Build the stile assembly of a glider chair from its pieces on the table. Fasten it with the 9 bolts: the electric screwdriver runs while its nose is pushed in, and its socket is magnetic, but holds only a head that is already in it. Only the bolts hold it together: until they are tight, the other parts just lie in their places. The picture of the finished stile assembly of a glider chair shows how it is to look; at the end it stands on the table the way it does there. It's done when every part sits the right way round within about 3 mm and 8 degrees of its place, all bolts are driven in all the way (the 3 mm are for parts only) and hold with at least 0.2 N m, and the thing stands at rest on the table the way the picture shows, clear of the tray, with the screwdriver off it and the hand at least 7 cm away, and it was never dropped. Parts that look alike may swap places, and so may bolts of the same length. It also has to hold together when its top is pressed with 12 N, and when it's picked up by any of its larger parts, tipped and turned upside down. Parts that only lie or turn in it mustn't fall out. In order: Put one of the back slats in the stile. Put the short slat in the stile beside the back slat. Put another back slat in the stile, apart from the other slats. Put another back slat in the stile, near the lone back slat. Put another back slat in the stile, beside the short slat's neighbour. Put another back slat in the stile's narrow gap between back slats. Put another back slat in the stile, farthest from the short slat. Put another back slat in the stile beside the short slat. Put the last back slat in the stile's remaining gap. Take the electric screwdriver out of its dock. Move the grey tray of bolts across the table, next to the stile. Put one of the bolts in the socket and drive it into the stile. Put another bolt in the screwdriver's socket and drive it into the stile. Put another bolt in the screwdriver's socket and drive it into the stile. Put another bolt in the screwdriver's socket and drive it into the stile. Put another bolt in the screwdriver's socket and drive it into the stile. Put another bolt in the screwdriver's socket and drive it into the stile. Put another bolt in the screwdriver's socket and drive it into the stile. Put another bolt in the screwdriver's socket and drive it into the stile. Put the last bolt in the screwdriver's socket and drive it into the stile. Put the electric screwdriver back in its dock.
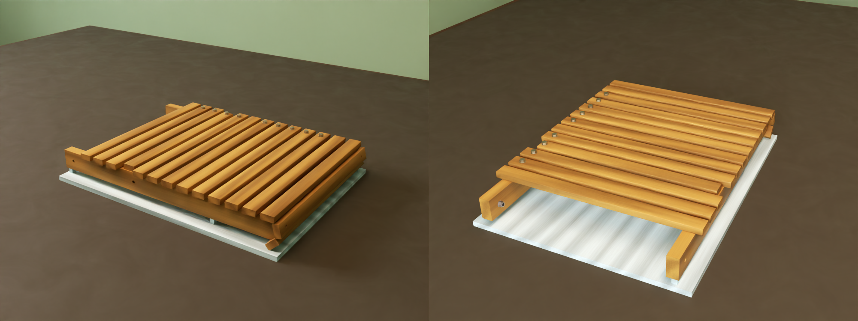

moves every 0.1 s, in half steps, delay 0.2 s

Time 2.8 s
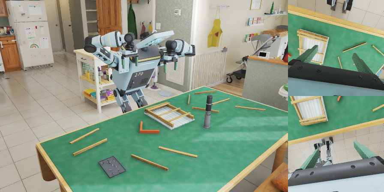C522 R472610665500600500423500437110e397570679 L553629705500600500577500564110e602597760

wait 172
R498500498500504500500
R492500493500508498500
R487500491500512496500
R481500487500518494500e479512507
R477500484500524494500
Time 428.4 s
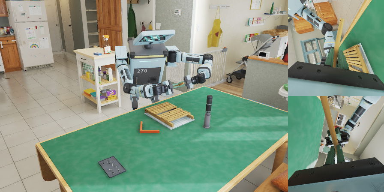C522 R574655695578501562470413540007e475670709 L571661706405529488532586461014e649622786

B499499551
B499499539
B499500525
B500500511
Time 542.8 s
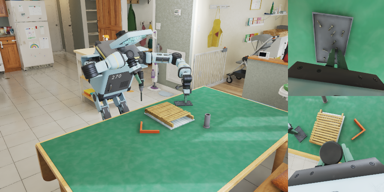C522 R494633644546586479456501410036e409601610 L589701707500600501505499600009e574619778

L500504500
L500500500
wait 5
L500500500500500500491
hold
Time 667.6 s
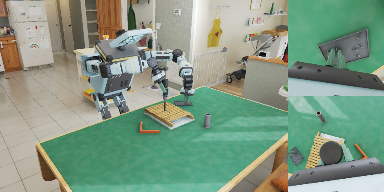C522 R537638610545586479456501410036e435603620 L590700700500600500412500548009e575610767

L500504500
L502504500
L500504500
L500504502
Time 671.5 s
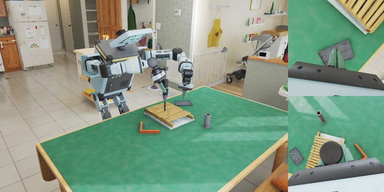C522 R536638611545586479456501410036e435603620 L578682688485598489416493554001e574606767

R484478503 L433446433478510524500
R478484502 L433456435478510524500
R472482502 L431464431476508524500e496508470
R468478504 L429472429476508524500
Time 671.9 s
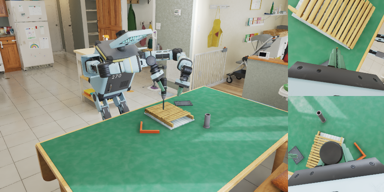C522 R533635611545586478456501410036e433602619 L566673676469592477421488560001e574606763

R468476506 L425476426474508524500
R464482503 L423486432474508526500
R466468504 L427480430472508526500
R466470506 L429484431472508524500e491536459
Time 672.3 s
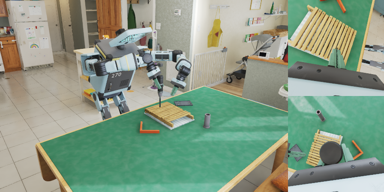C522 R527632612545587479456501410036e427599616 L551666661451580465428486568001e573610756

R465472507 L429490429472506524500
R463472507 L431500429472506524500
R465468507 L431508431472506522500
R469474506 L431520433472504522500
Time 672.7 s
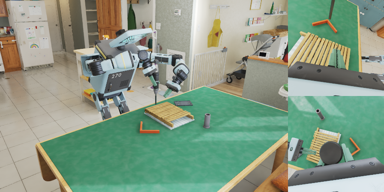C522 R519626613545587479456501410036e420597614 L535663645436561454434488574001e571618747

R473478506 L433524433472502522500
R476482504 L433524435472502522500
R480484505 L436522437474502520500
R482486503 L446520444477502518500e445560452
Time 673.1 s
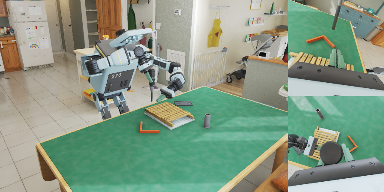C522 R512620614545586479456501410036e414594612 L519667628425536445439494579001e562638733

R486488503 L457516455481502515500
R492490501 L472512470487500511500
R496492502 L485506483492500505500
hold
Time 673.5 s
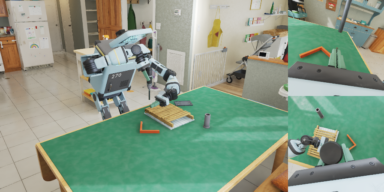C522 R509618615545586479456501410036e412594612 L509671618420519443441499581001e553647725

hold
hold
hold
hold
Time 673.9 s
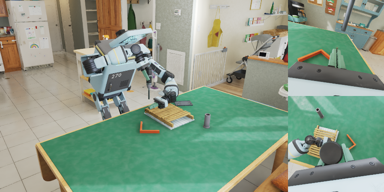C522 R508618615545586479456501410036e411593612 L507672616420515442441500581001e550649723

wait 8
R498500500
R500512500
R500528498
R500542498
R500546500
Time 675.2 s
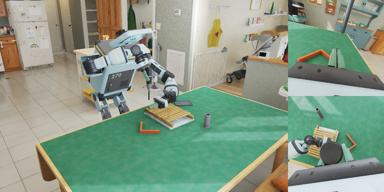C522 R509621615546586479456501410036e411595611 L507672616420515442441500581001e550649723

R500534502
R500516502
hold
hold
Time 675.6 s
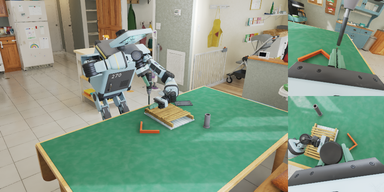C522 R509628615545586479456501410036e410599611 L507672615420515442441500581001e550649723

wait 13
R498500500
R496504498
R494504498
R496502500
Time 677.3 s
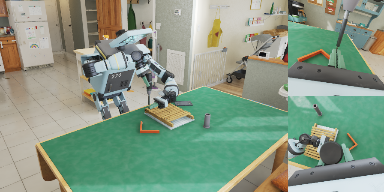C522 R509629615545586479456501410036e410599611 L507672616420515442441500581001e550649723

hold
R500500502
hold
R502500502
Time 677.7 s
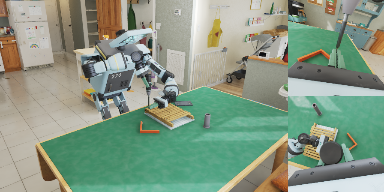C522 R508630614545586479456501410036e410600610 L507672616420515442441500581001e550649723

hold
R504498502
R504498502
hold
